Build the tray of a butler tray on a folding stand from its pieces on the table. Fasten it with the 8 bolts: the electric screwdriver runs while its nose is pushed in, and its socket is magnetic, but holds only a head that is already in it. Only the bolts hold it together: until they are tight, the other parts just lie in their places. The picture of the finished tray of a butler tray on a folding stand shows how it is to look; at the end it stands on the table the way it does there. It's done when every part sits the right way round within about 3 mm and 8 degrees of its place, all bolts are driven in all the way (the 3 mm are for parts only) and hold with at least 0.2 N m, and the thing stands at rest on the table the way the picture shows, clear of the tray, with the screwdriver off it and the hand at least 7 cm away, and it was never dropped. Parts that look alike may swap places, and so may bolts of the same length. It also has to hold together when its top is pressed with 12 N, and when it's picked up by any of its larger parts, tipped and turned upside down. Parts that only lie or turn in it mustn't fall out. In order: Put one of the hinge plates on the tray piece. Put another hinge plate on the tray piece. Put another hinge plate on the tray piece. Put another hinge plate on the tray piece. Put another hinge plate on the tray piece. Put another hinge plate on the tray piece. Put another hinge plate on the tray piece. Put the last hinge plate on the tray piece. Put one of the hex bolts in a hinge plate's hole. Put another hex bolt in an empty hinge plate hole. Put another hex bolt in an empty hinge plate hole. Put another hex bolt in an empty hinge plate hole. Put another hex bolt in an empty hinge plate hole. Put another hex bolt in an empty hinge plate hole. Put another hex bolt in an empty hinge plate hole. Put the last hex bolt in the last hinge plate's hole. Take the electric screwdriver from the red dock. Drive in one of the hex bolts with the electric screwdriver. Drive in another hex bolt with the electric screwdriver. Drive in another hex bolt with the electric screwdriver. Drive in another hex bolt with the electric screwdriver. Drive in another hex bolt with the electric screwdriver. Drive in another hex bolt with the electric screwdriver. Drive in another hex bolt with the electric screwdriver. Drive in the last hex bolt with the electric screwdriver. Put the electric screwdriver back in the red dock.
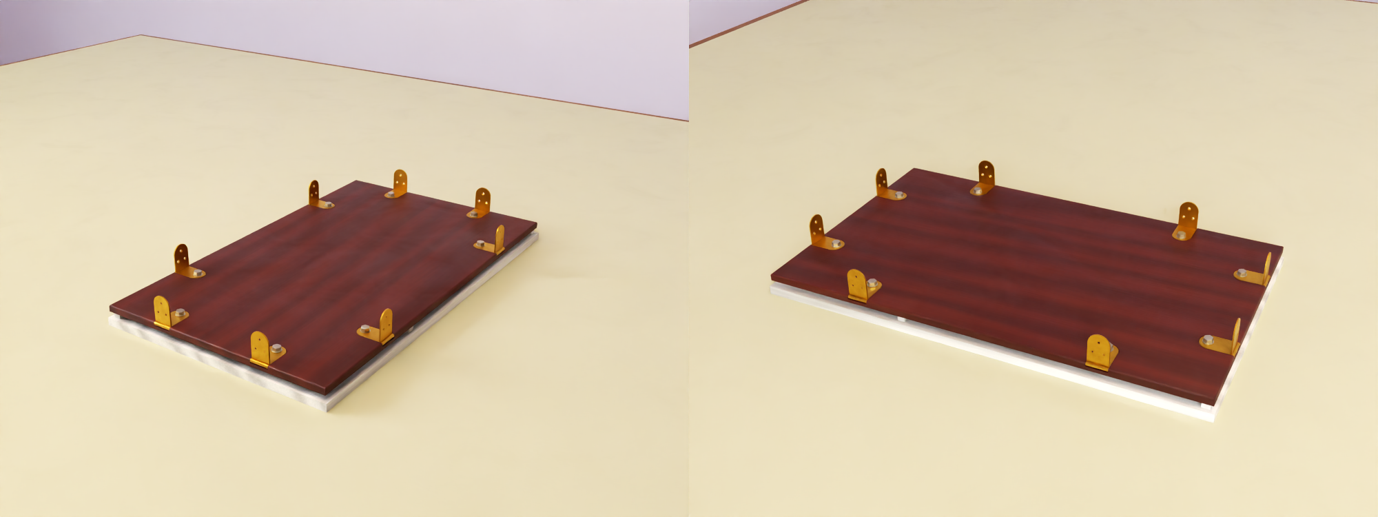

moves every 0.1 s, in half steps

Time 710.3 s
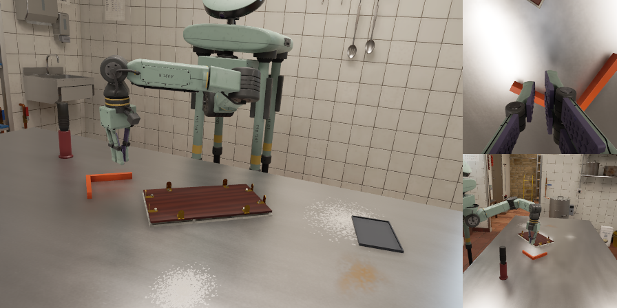C517 R429583484503600507435507424011e513528505

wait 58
R494494505500502500506
R481480515
R464462527498506501507
R449450538498508501500
R440442547498510501505
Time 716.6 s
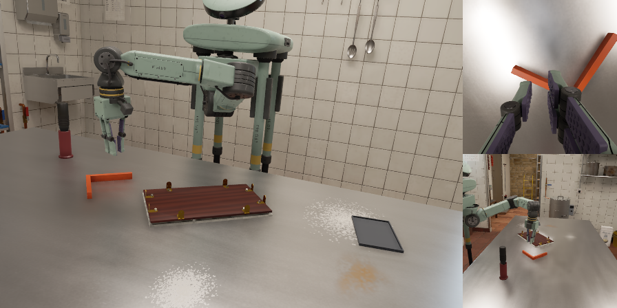C517 R422576489503600506432506427018e508524505

R439440549499510503500
R436436553499510503505
R439436554498510501500
R438438556498512501505
R435444555499512503500
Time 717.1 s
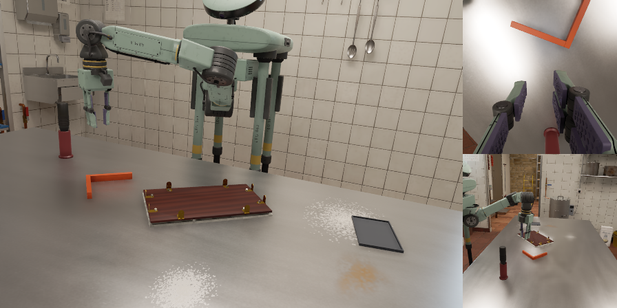C517 R405559503502600504426504433034e492515508

R431452557499510503505
R427458561496510502500e427482517
R425464566496512502505
R424474569498512501500
R425484566498510501505
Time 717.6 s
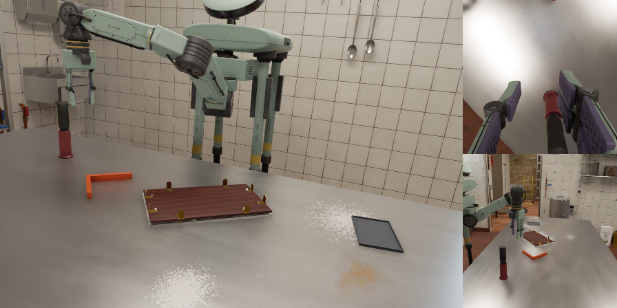C517 R386549519501600502419502441044e473510513

R420492566499510503500
R421498564497510503505
R427502563497510503500
R438502556499510503500
R452502545499508503500
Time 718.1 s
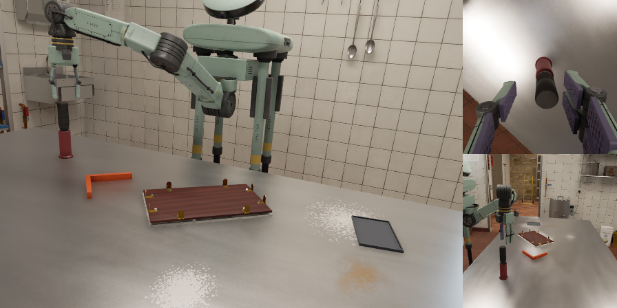C517 R367548536500600500414500449054e453509522

R469502529
hold
R496500502500500500505
hold
hold
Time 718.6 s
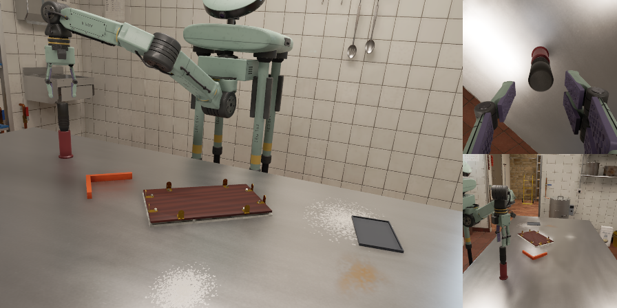C517 R362548540500600500413500451060e449510525

R500500500500500500496
hold
hold
hold
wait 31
R500502500
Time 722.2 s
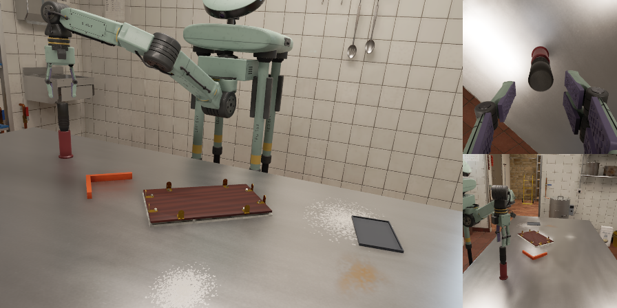C517 R362548540500600500413500451056e449510525

R502518499
R503538501500500500503
R500556500
R498562501500500500494
R499564503
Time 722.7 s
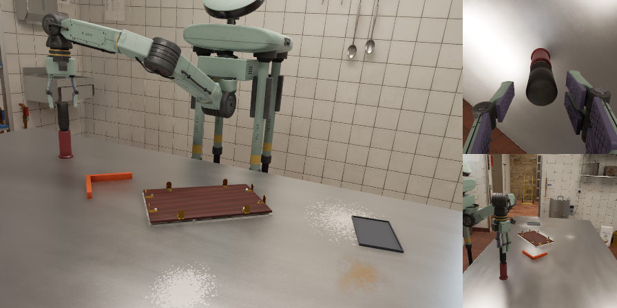C517 R363559540500600500413500451056e450513522

R501564502500500500492
R502556499e503528483
R502542499
R501534497501500502497
R501528497
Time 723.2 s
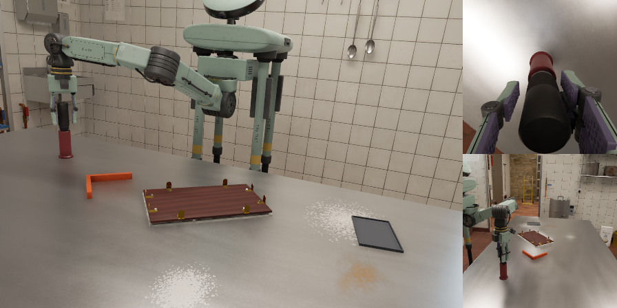C517 R363572540500600500413500451045e450519518

R501518497500500500500
hold
hold
R499498503500500500460
R498498501500500500460
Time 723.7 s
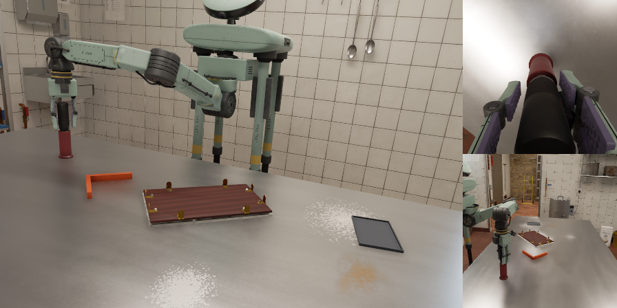C517 R363574540500600500413500451040e450520518

R500500500500500500460
hold
hold
hold
hold
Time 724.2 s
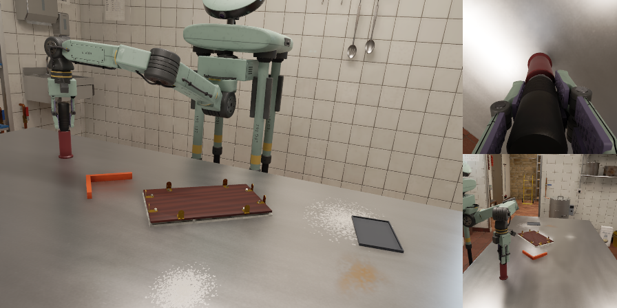C517 R363574540499600499413499451034e450520518

hold
hold
hold
hold
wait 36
R503498501
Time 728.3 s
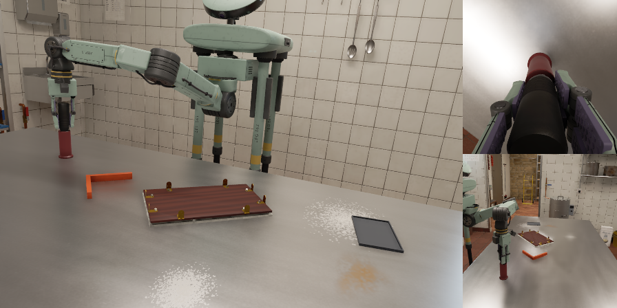C517 R363574540499600499413499451033e450520518

R501482502
R501458502
R500430504
R500414504
R502408499
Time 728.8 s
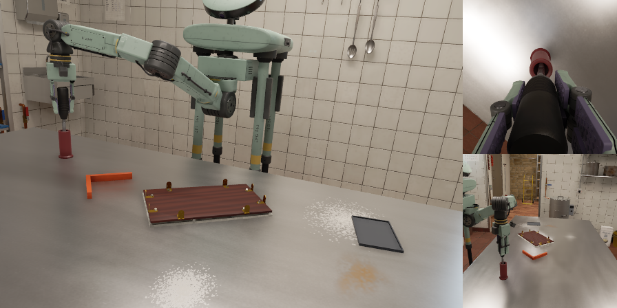C517 R363559540500600500413500451033e450515521

R508414492
R531444471498500496500
R557480446496500495500
R575504432495500494500
R582508433495500494500e571502464
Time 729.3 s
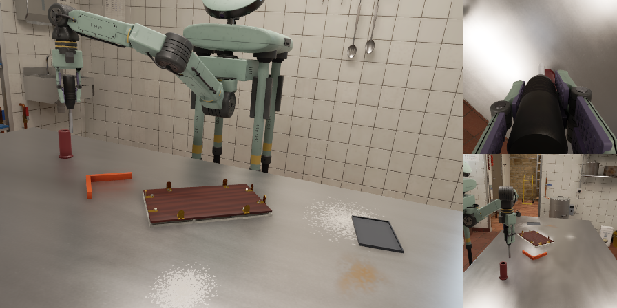C517 R375550528503600497413501451033e459509519

R581508436495500494500
R575508434495500494500
R578508428494500492500
R579508426496500491500
R578506430497500493500
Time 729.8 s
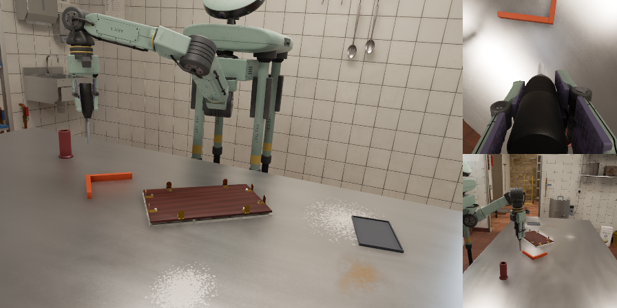C517 R396553510509599493413504451033e477510512

R578506435495500494500
R576506435493500494500
R572508435495500494500
R575508434494500492500
R584508432494500492500
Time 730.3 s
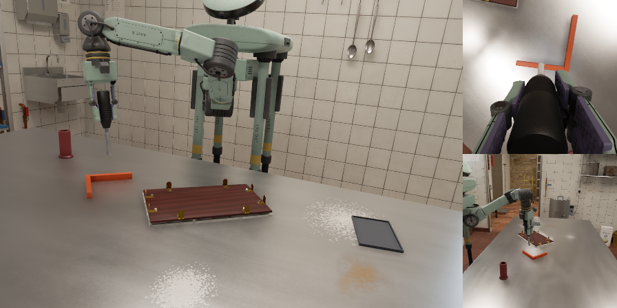C517 R416555493514598487413506450033e494510511

R584506434495500494500e563510498
R582506433495500494500
R576506435495500494500
R572506440495500494500
R564506447495500494500
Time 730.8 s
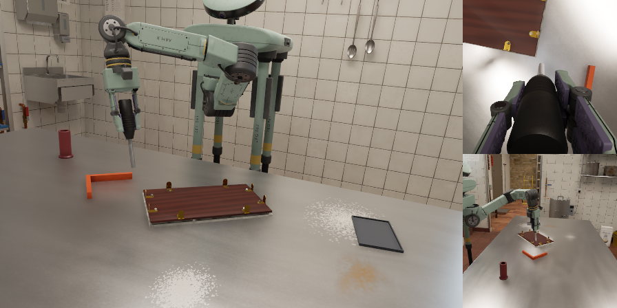C517 R437557476519597483414509450033e510512511

R550506460496500495500
R533504476
R518502487
R518508487499500498500
R523518483498500496500
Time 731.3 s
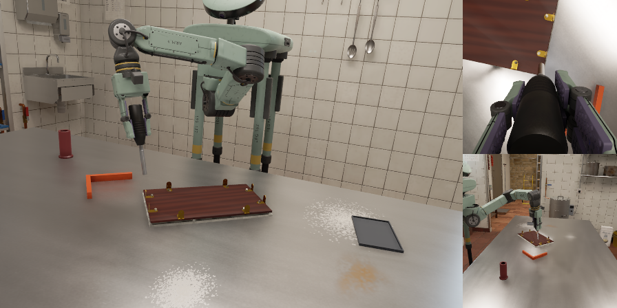C517 R445560470522596482414510450033e515513512

R519530485
R509534491
R505524496
hold
hold
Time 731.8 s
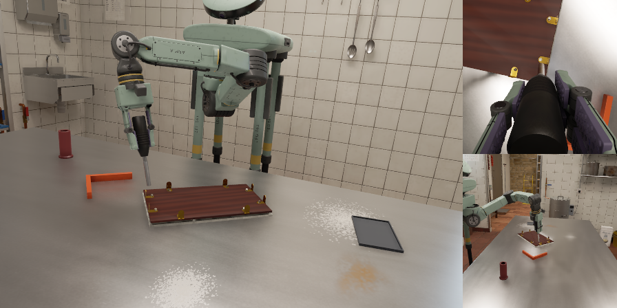C517 R447566468522596481414510450033e518516511

hold
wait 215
R505506496
R513516490497498499500
R513520490
R506514495
